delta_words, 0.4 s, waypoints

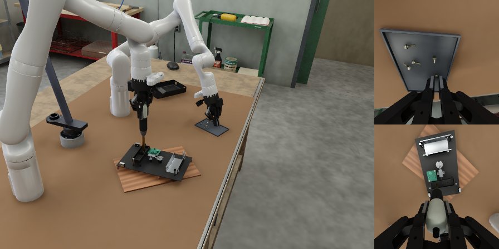R -136 596 1085, 2 100 0, -46 1 -89, 30. L 193 799 1389, 28 94 -21, 60 0 80, 8. Camera 829, 3 51 86, 100 -6 0

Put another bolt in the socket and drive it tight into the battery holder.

R up 1 tipaway 0 close 10 L right 0 close 5
